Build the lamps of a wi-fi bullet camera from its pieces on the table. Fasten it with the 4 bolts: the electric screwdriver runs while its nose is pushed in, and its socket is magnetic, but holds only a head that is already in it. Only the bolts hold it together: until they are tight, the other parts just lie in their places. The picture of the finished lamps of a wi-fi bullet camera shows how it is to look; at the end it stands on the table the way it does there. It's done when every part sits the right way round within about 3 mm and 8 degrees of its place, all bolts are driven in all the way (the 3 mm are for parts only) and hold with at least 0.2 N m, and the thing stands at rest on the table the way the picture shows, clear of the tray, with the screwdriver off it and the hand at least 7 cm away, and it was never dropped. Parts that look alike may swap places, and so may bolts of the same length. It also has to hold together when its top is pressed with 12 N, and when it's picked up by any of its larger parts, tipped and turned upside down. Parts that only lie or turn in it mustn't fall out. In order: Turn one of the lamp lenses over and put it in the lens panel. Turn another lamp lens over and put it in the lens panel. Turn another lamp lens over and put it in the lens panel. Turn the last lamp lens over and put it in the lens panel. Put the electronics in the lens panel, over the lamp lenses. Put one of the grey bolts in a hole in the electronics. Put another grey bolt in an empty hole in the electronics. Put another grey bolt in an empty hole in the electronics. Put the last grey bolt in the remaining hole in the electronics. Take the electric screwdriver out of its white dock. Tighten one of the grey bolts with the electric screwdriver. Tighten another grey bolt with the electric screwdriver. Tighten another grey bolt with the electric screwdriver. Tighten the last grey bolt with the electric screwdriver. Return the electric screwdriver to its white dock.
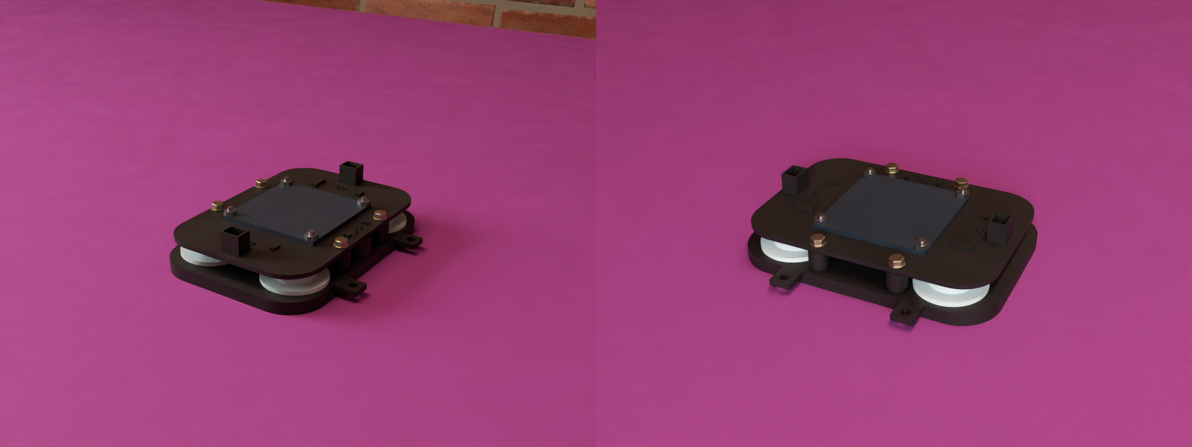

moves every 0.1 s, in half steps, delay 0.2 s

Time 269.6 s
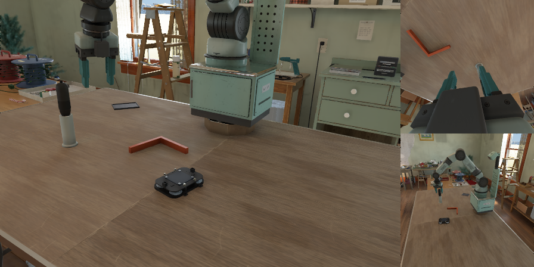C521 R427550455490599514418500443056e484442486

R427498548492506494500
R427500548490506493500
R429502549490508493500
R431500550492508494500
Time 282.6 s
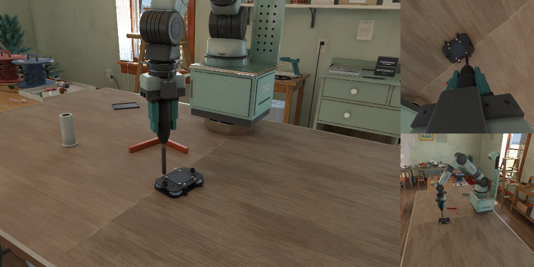C521 R478570421500600500412500452036e501449469

R500508500
R500508500
R500510500
R499510502
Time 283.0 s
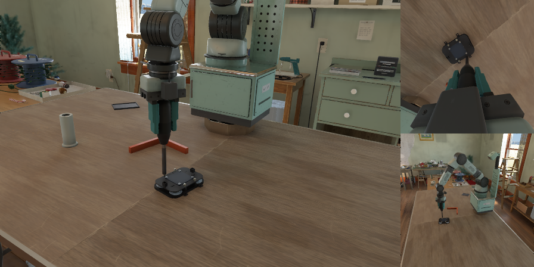C521 R478571421500600500412500452036e501449468

R498510503
R499510502
R501512503
R501514503
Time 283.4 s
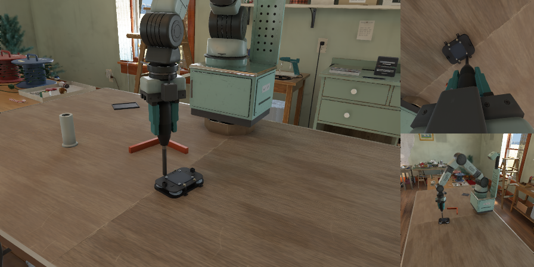C521 R478572421500600500412500452036e501450468

hold
hold
R501512503
hold
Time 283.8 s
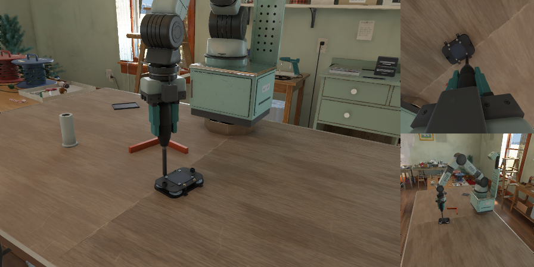C521 R478572421500600500412500452036e501450468

hold
R501512503
R499514504
R501520506
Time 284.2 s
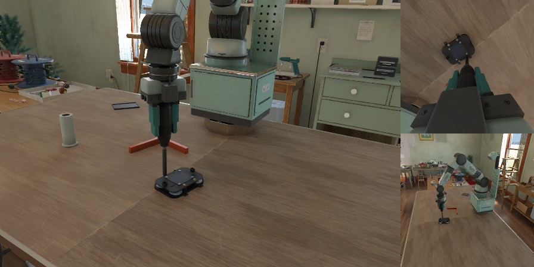C521 R479572421500600500412500452036e501450468

R501524506
R501526506
R501526506
hold
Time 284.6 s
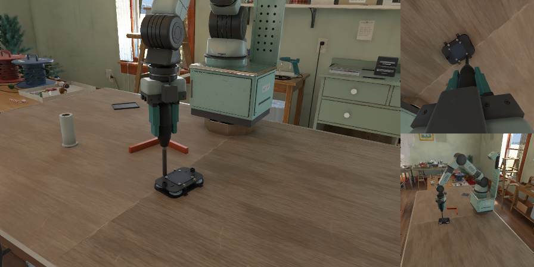C521 R479572421500600500412500452036e501450468

hold
hold
hold
hold
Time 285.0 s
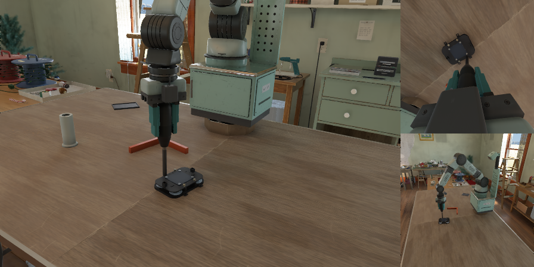C521 R479572421500600500412500452036e501450468

hold
hold
hold
hold
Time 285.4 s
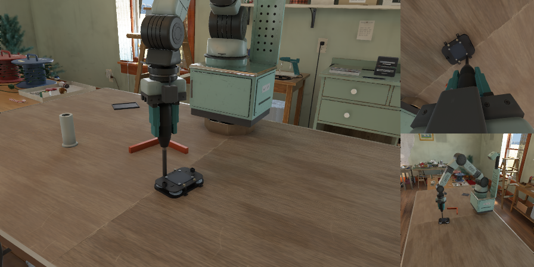C521 R479572421500600500412500452036e501450468

hold
hold
hold
hold
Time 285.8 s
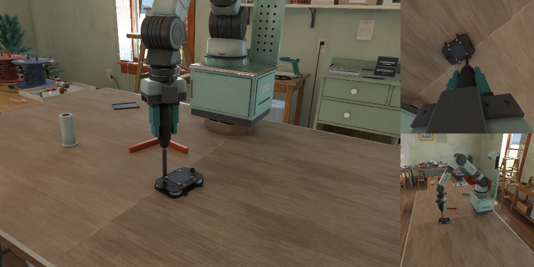C521 R479573421500600500412500452036e501450468

hold
hold
hold
hold
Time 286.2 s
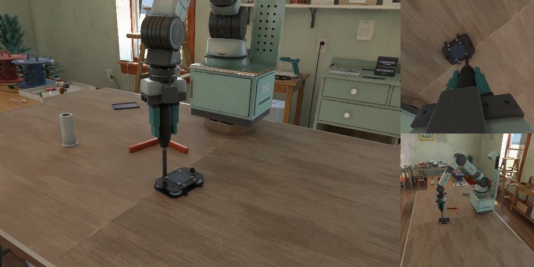C521 R479573421500600500412500452036e501450468

hold
R501520506
R502510501
R504500498503502502500
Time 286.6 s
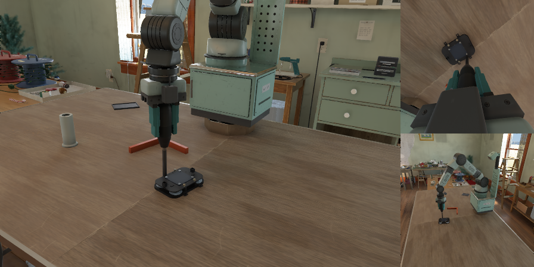C521 R479573421500600500412500452036e501450468

R509496494508502506500
R515498488511500512500
R521502483517500518500
R525504481520500521500
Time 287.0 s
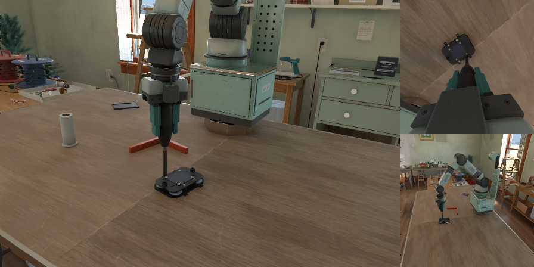C521 R480572420495600505412498452036e506451465

R527506477521500523500
R527508477521500523500
R522508478518500519500
R516506484513500513500
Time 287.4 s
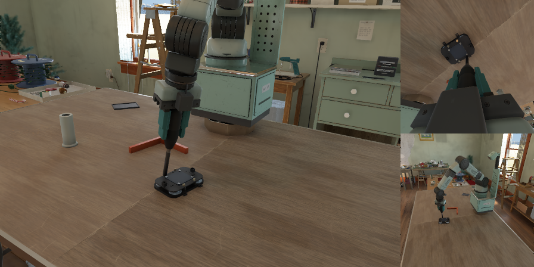C521 R485573416477595521413490451036e521459457

R508498491506500509500
R505490496
R503486499498500499500
R506482499494500494500
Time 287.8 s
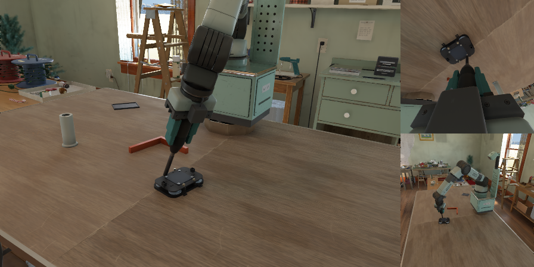C521 R487573413471592527414487451036e526463454

R513480502487500487500
R518480505482500481500
R520484506479502477500
R520488506481500475500
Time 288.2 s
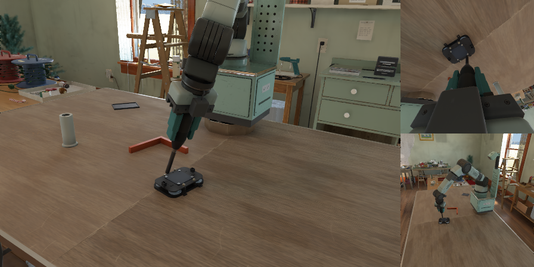C521 R489570414477595521413489451036e523457458

R520490506479500474500
R518492505481500478500
R512496503487500484500
R509500501492498490500
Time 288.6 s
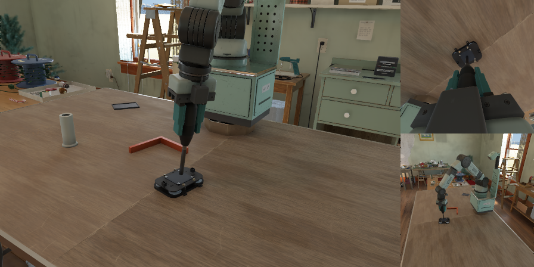C521 R493568415494600506412497453036e514449465

hold
hold
hold
hold
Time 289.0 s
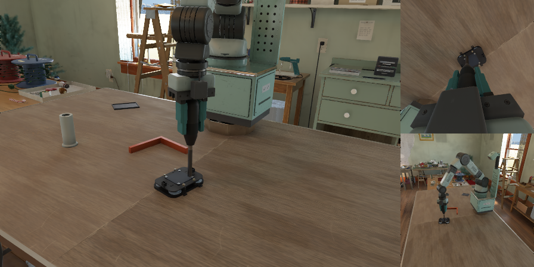C521 R495568415500600501412500452036e511448467

hold
hold
hold
hold
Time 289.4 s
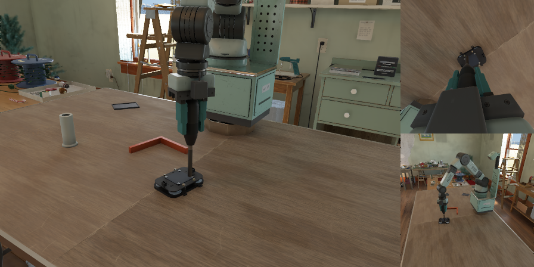C521 R495568415500600501412500452036e511448467

hold
hold
hold
hold
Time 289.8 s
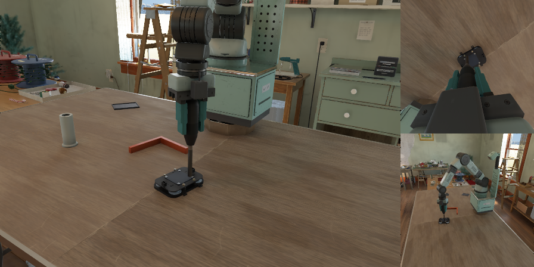C521 R495568415500600501412500452036e511448467

hold
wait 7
R505500503
R509502504
R512504503
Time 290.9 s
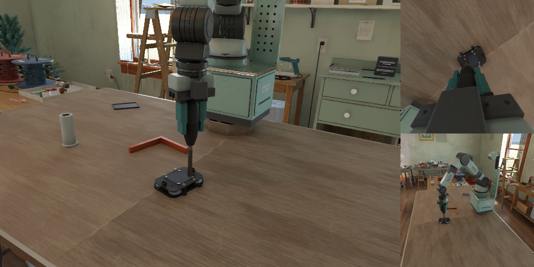C521 R495568415500600501412500452036e511448467

R511504502
R506506502
R502506501e508504496
R499504502
